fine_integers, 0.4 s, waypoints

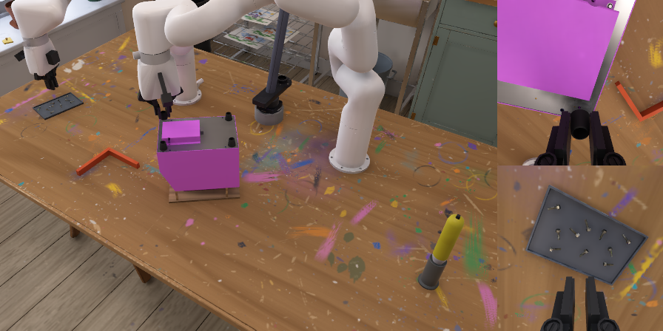R 369 -655 110, -1 0 -100, -97 -24 1, 10. L 406 -98 233, 0 0 -100, 81 -59 0, 17. Camera 1132 648 928, -63 -41 -66, -55 84 1
36901,-65483,11015,24651,-19375,-218,967,40616,-9845,23342,28008,14223,1,1664

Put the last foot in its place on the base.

38258,-65372,9232,29039,-11427,-650,984,40730,-9580,21973,27991,14219,-133,0
